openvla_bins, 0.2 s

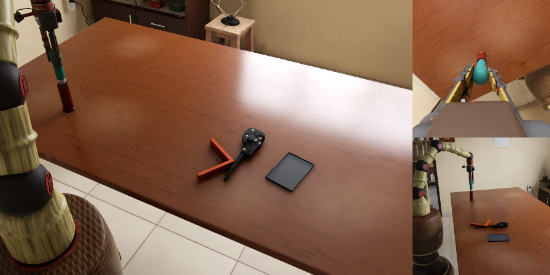R -522 -277 1380, -2 75 66, 54 56 -63, 36. Base. Camera 901, 0 -76 -65

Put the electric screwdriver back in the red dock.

128 132 132 128 128 128 40 128 128 128
